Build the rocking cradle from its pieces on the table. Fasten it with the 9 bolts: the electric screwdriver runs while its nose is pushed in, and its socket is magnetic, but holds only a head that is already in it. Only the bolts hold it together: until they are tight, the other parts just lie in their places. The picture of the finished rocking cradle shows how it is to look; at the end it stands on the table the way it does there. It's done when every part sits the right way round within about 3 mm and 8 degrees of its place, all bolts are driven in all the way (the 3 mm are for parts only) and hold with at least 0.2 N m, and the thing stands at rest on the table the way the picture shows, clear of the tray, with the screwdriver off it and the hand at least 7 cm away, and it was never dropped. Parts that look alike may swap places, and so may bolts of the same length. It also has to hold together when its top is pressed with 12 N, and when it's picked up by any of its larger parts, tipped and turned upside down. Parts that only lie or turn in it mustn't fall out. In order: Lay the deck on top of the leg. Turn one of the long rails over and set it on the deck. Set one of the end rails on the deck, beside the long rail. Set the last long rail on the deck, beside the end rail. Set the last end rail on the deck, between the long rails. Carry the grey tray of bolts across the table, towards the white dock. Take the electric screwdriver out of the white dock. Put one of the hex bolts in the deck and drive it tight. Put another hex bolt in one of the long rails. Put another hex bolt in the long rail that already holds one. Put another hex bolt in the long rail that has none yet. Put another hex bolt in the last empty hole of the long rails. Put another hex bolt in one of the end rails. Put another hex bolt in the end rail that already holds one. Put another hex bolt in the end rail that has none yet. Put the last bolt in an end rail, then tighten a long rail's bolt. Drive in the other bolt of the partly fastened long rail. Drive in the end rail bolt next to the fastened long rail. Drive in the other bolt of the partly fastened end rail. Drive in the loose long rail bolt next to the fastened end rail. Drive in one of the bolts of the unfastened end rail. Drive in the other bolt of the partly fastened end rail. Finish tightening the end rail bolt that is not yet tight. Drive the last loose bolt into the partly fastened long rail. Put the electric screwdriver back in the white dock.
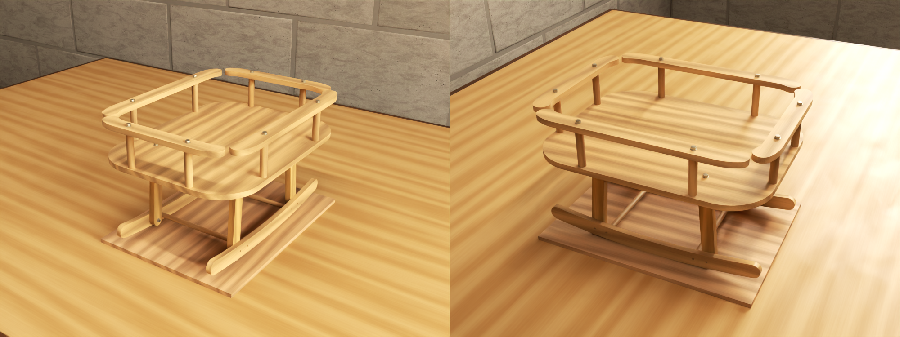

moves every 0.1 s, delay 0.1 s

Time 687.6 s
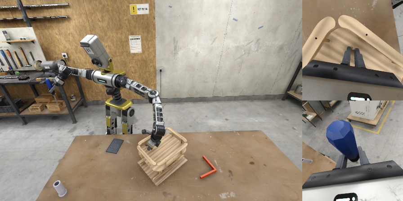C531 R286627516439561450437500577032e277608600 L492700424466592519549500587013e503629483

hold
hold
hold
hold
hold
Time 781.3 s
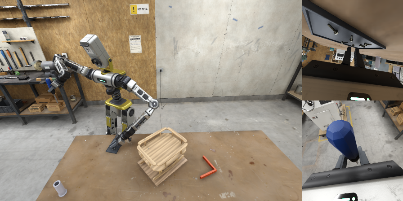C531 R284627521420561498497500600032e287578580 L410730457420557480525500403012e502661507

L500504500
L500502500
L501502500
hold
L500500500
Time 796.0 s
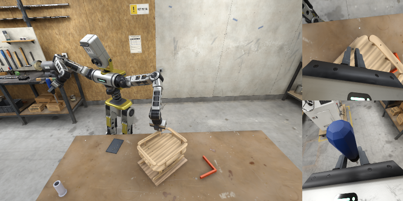C531 R284627521420561498497500600032e287578580 L512685454513592537594500466013e509598496

hold
hold
hold
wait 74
L500499500
L501495500
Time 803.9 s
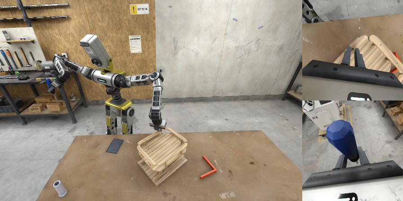C531 R284627521420561498497500600032e287578580 L513685454513592537594500466013e509598496

L498492502500499501500
L493491505500498504500
L485493510500497508500
L475497516500495512500
L465504520500493516500
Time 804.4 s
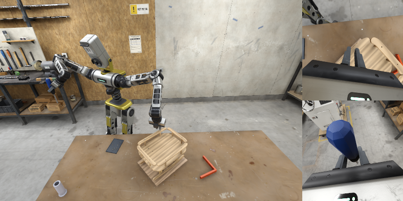C531 R284627521420561498497500600032e287578580 L509681456506593537595506469013e509595498

L456511522499491519500e505499515
L451514522499489521500
L450514522501486522500
L451512521502484522500
L450510520502483522500
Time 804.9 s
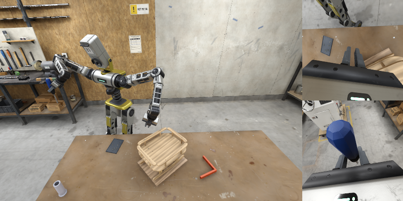C531 R284627521420561498497500600032e287578580 L485687469467588535591540487013e512594505

L449510518504481521504
L449510516506479520500
L451510514507477518500
L454508513509476516500
L459507510511475514500
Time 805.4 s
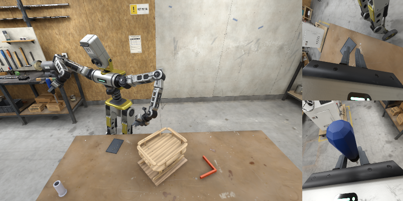C531 R284627521420561498497500600032e287578580 L458692479426564521567570524017e514599508

L464509507513474511500
L471511505515474508500
L478512502517474505500e503517501
L485513499518475501500
L491514498519476498500
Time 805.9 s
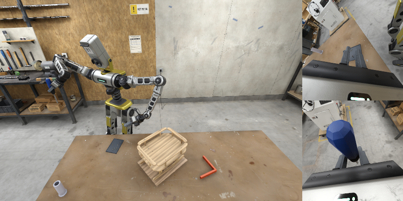C531 R284627521420561498497500600032e287578580 L439698483412548494532567568017e516609506

L496517497519478494504
L501520495520479489500
L506522495520480486500
L509521495519482483500
L510520496518484480500
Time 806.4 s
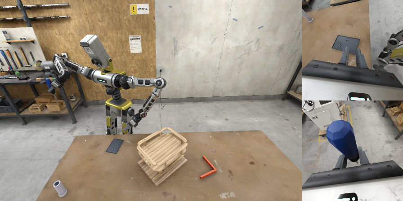C531 R284627521420561498497500600032e287578580 L438708481428566479504534594021e516613507

L510520497517486478500e499515495
L510519497516486477503e493511475
L509516497515486475500e486508459
L506514498514487475497
L503513498514488474500
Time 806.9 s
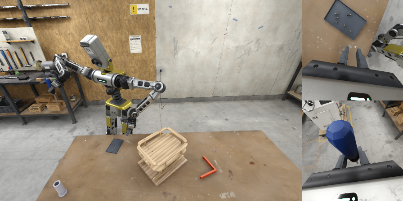C531 R284627521420560498497500600032e287578580 L443718479467594489484506598024e513619498

L500510499514488474500e464518447
L496507500514488474500
L494504500514488473500
L490500499514489473500e446516458
L487498499515489474500
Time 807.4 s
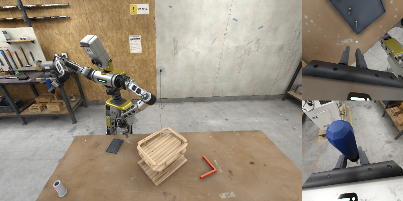C531 R284627521420560498497500600032e287579580 L442723479517598512461495592020e491627470

L484496498515489474500
L482495493515490475500
L482496490514490476500
L483501490513492479500e446518492
L486507490510494484500
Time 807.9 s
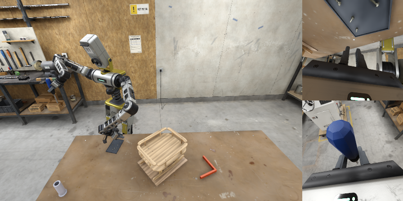C531 R284627521420561498497500600032e287578579 L433721476555572543441497580020e460637458

L489510491506496490500
L494514495503498495500
R501499500 L498514498501499498500
L500511499
L500507500
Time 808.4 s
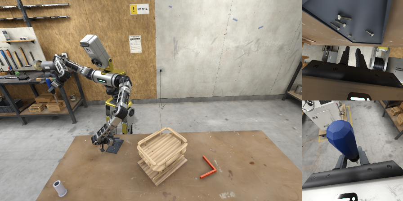C531 R284627521420561498497500600032e287578580 L427727473563555555435500576020e443647459

hold
L501501500
hold
hold
hold
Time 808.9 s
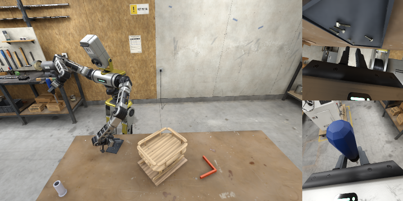C531 R284627521420561498497500600032e287578580 L427729473563556554435500576020e442648460

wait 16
L500500500500500500495
L500502500500499500500
L500503500500499500496
L500505500500499500500
L500506500500498500500e496501501
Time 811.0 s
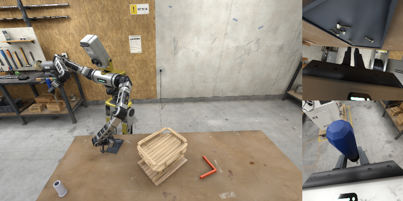C531 R284627521420561498497500600032e287578580 L427729473562556555434500575011e442648460

L500505500
L499504499
L499504500
L500503500
L500503500
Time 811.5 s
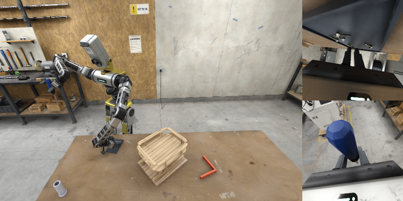C531 R284627521420561498497500600032e287578580 L427732472561556556433500574011e440650461

hold
hold
L501502500499500501489
hold
hold
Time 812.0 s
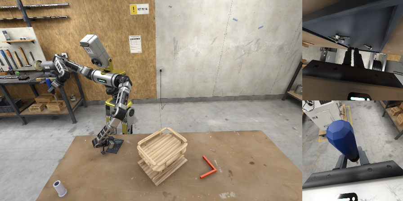C531 R284627521420561498497500600032e287578580 L427732472561556556433500574006e440650461

L501502500500500500500
hold
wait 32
L500500500
L500497500
L501491500
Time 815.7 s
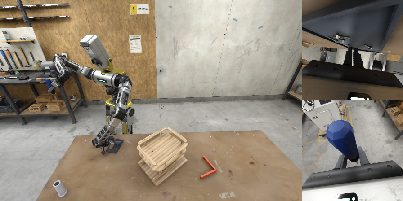C531 R284627521420561498497500600032e287578580 L427732472561556556433500574006e440650461

L502484499499498500500
L504478498498496499500
L508470495496493498500
L513465492493490498500
L519462489490486497500e538467496
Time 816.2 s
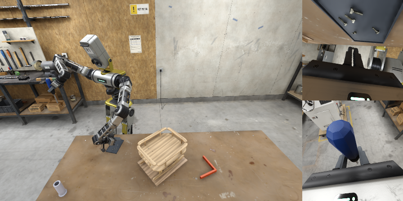C531 R284627521420561498497500600032e287578580 L429722471558558557428503570006e448642458

L523461486488483496500
L525462485487482496500
L528464485487483497500
L533466483486483497500
L536469481485483497500
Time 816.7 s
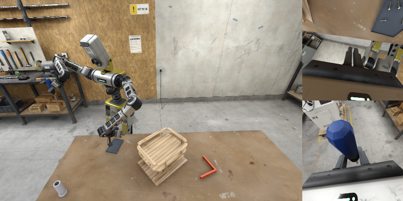C531 R284627521420561498497500600032e287578579 L442701463544569558412521542006e473625459

L537471480485484498500
L537473480485485499500
L536475481485485500500
L537477481485486501500
L539479481485487502500
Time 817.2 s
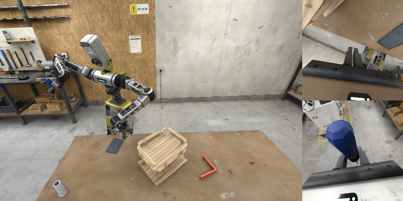C531 R284627521420561498497500600032e287578579 L461685452528584546404529505006e496618474

L541481480485488503500
L543482478485489503500
L544484477486490503500
L545486477486490503500
L545488478486490503500e509508518
